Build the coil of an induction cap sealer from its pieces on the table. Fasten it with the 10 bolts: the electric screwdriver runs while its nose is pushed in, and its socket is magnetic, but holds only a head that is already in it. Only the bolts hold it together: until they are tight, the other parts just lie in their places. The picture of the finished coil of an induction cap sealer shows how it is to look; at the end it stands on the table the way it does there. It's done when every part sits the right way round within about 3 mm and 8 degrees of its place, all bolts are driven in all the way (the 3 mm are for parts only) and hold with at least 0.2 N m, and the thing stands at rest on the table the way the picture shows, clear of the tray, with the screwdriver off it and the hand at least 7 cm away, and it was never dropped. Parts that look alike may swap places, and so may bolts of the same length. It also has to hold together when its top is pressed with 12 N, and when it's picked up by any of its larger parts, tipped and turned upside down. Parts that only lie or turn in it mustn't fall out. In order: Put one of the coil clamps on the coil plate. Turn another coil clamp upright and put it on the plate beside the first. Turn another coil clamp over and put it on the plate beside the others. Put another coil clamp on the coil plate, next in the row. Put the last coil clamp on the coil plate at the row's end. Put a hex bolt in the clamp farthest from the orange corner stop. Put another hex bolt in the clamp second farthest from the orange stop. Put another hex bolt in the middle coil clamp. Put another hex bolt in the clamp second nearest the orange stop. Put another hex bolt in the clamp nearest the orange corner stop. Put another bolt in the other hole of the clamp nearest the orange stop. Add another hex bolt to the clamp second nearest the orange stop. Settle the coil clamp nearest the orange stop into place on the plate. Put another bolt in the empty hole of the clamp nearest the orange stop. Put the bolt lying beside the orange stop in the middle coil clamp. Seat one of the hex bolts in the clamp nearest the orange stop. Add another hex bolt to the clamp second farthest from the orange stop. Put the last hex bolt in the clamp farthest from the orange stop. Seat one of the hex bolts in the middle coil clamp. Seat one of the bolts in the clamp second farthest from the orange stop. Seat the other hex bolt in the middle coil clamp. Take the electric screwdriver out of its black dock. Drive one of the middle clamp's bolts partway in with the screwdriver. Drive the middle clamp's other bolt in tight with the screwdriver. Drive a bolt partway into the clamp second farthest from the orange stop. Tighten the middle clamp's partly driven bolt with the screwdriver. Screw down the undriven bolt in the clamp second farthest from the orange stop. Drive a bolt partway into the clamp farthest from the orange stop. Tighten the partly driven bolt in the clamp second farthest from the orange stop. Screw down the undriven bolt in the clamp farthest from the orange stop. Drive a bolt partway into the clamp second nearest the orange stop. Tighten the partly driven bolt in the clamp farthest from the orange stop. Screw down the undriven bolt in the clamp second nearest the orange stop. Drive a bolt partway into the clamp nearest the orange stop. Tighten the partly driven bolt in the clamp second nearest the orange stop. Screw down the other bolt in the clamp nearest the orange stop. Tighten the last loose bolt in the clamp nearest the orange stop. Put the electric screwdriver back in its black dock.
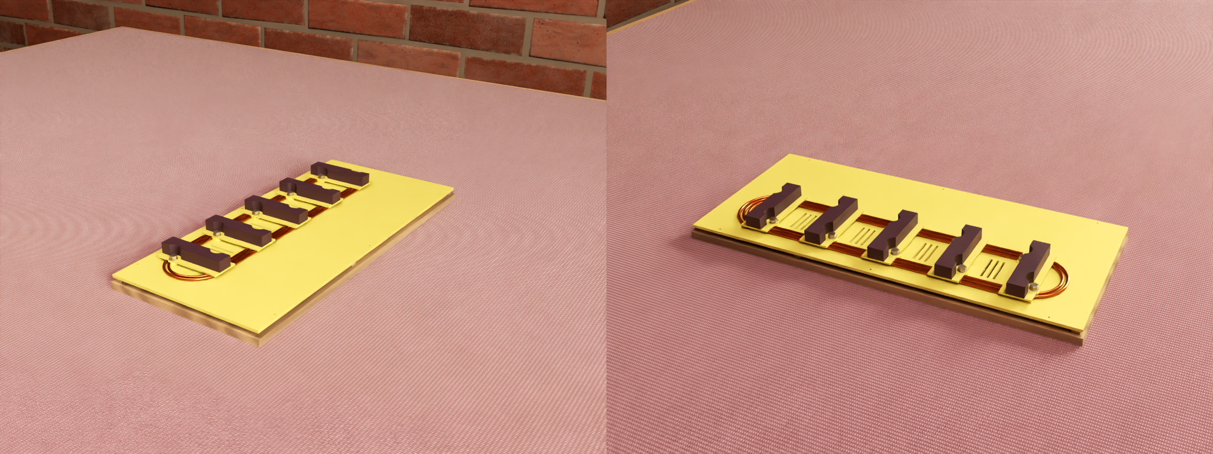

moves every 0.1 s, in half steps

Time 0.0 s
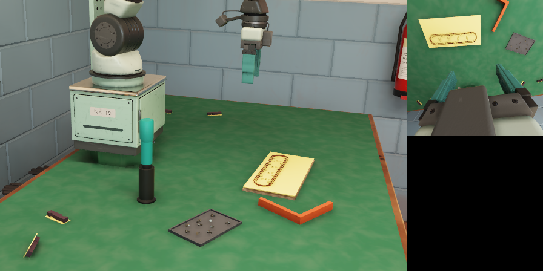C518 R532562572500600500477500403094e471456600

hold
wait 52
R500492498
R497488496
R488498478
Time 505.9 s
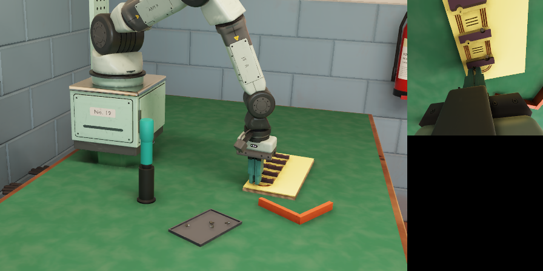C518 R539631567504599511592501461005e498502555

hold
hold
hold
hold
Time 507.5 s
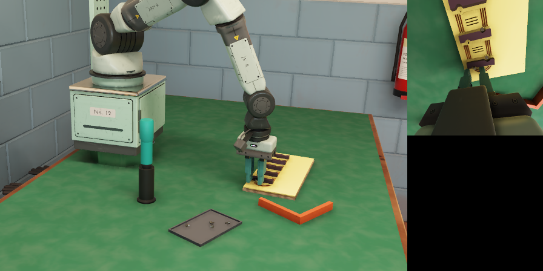C518 R539631567504599511592501461021e498501556

hold
hold
hold
hold
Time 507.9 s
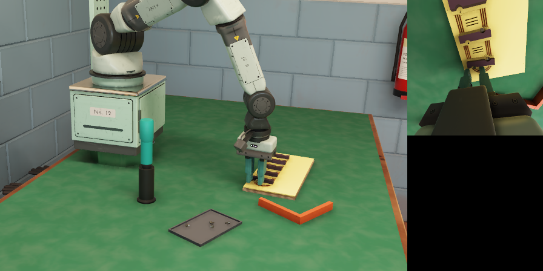C518 R539631567504599511592501461021e498501556

hold
hold
hold
hold
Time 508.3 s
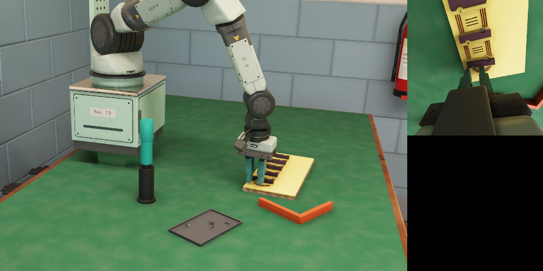C518 R539631567504599511592501461021e498501555

hold
hold
hold
hold
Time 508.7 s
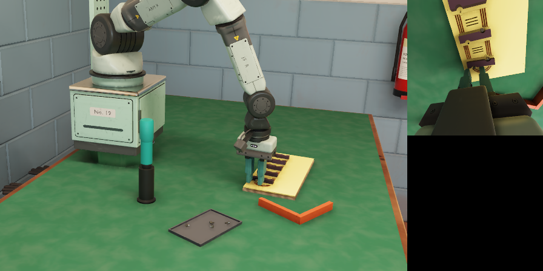C518 R539631567504599511592501461021e498501555

hold
hold
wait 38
R500492498
R499484496
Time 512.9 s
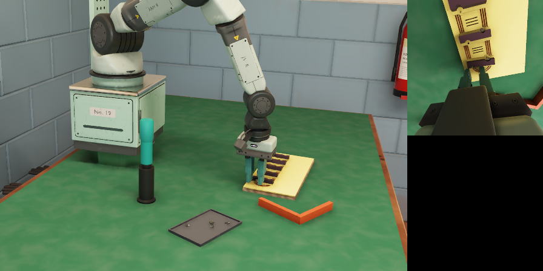C518 R539631567504599511592501461021e497501555

R492476479496506503500
R482472459491514506500
R475476444481526510500
R472484438474536515503
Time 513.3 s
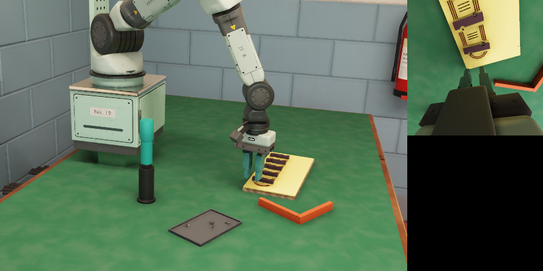C518 R536625559501600503587501451021e496495558

R472488436473542517500
R473488434473544519496
R472492436476544523500
R472496438477544527500
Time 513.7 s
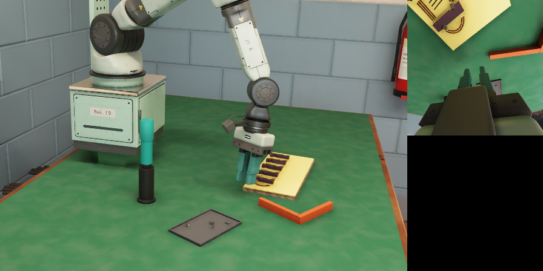C518 R530623545484598487567501426020e502494567

R473498440479544528500
R475498440483542528500
R474500438485542529500
R475502440485542529500
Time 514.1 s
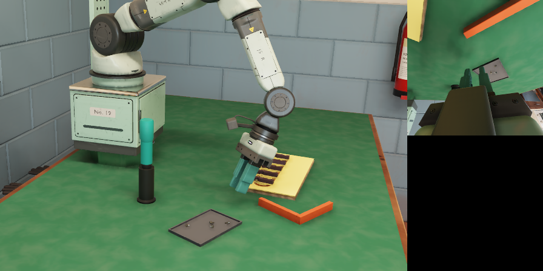C518 R524623532459590484539501408020e508503567

R473506442487542531500
R473512442492542532500
R477520443495540529500
R479530443497534527500
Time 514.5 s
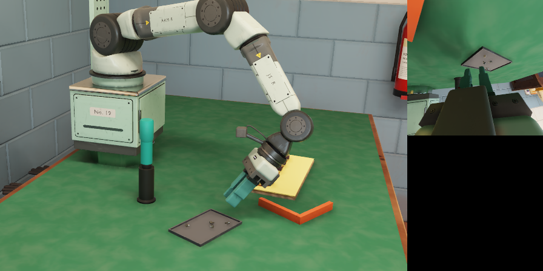C518 R518625519436576495508500400020e511523560

R484534460499522518500
R495534483501508506500
R499526492500502502500
R500516498
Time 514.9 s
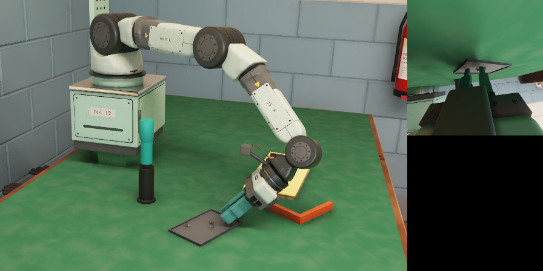C518 R516632513429571502497500400020e510541556

hold
hold
hold
hold
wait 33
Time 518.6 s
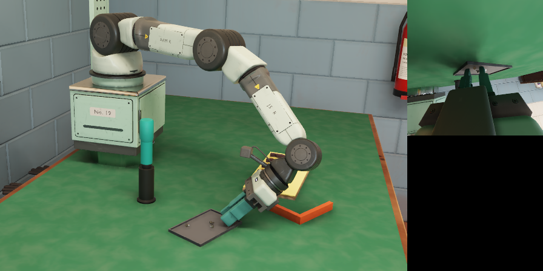C518 R516632513429571502497500400020e510541556

R500500500500500500493
hold
R500500500500500500494
R500500500500500500495
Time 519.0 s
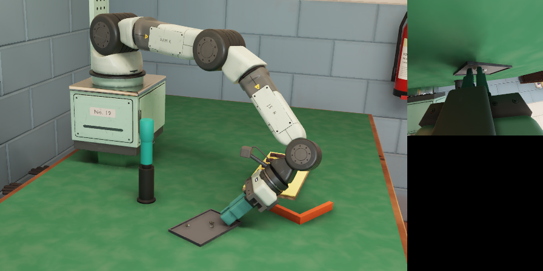C518 R516632513429571502497500400007e510541556

R500500500500500500497
R500500500500500500497
hold
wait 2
R498496500500498500500
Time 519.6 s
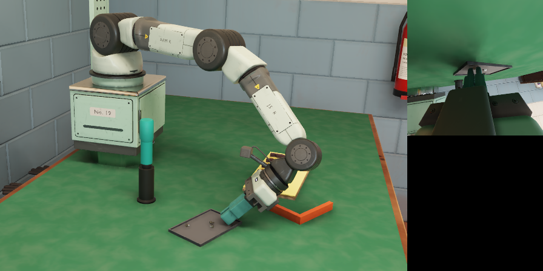C518 R516632513429571502497500400006e510541556

R498490500500496500500
R490488500500482500500
R478492502500464500500
R476498502500456500500
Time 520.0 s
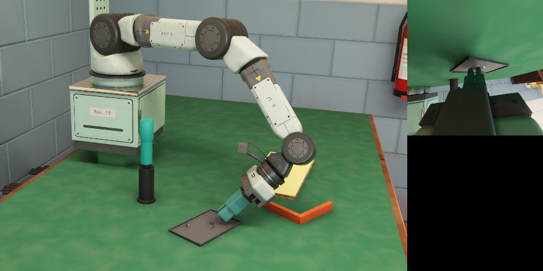C518 R514630513430571492512500401006e512533559

R480504500500460500500
R487506498500474500500
R496508501
R500506500
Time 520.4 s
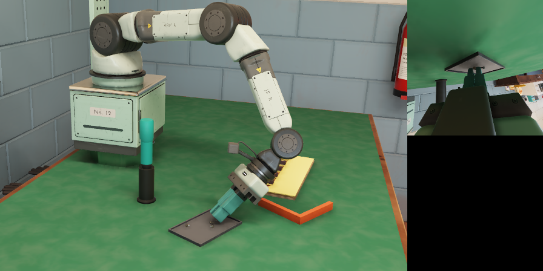C518 R511632513433571478531500405006e514527562

hold
hold
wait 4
R500502500500500500518
hold
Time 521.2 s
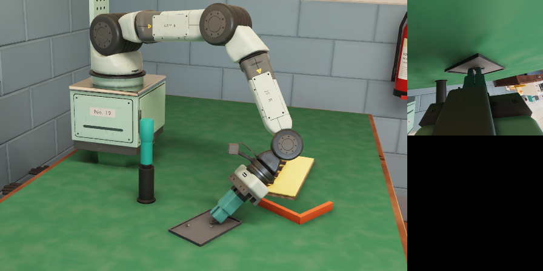C518 R511632513433571478531500405006e514527562

R500500500
hold
hold
R502500502497500507500
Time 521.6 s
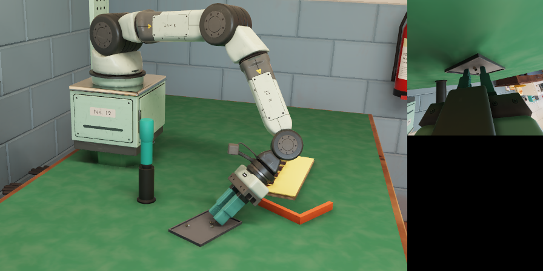C518 R511632513433571478531500405024e514527562

R502502502495498515500
R502502502492498522500
R502498500491500528500
R504496501489500530500
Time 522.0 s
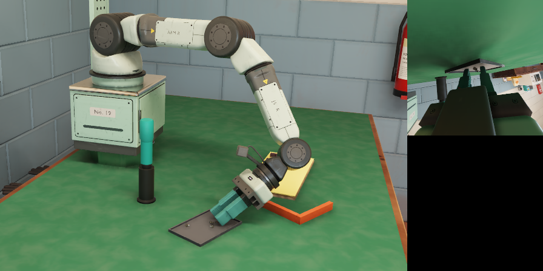C518 R512632514423558474532500405024e517537566

R504498501489500530500
R502500502492500524500
R502500502495500515500
R502500500496500509500
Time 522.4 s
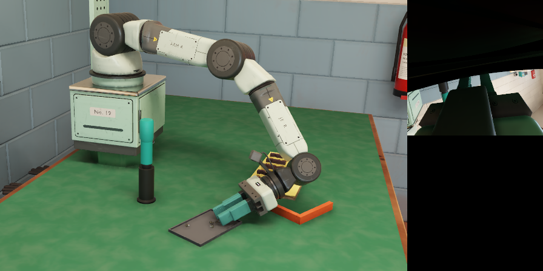C518 R512632514414542471531500405024e519550569

R500500500
hold
hold
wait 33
R500498500
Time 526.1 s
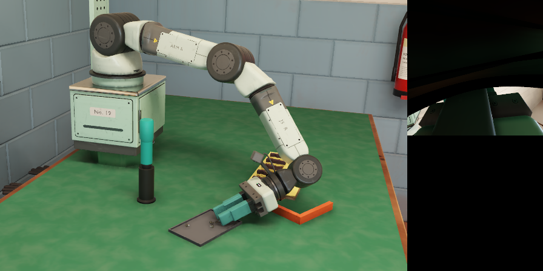C518 R512632514413540471531500405024e519552569

hold
hold
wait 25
R500500500500500500483
hold
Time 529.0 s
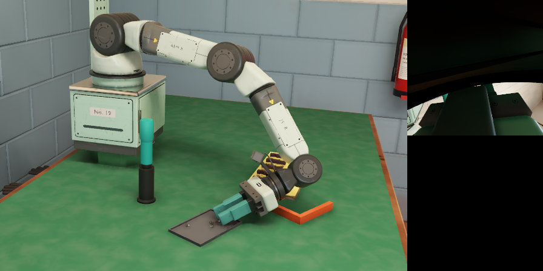C518 R512632514413540471531500405022e519551569

hold
hold
hold
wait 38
R500496500
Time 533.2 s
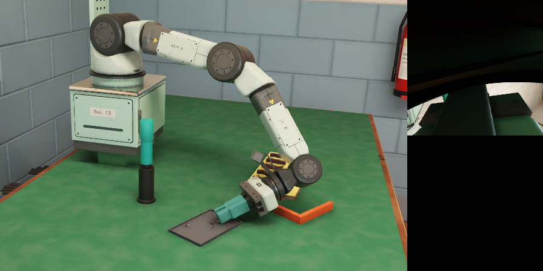C518 R512631514413540471531500405006e519551569

R500486500
R503472507501498496500
R515462528504492489500
R525460548508484480500
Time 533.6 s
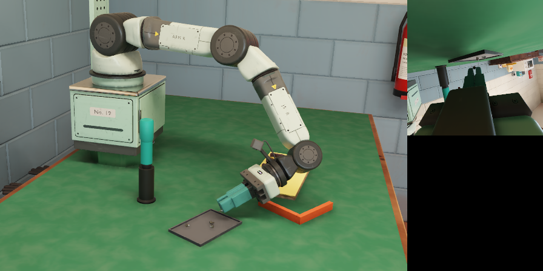C518 R515625518417546468536500407006e520541571

R528470562515478469500
R530480572519472462500
R534490575523470459500
R537496577525468461500
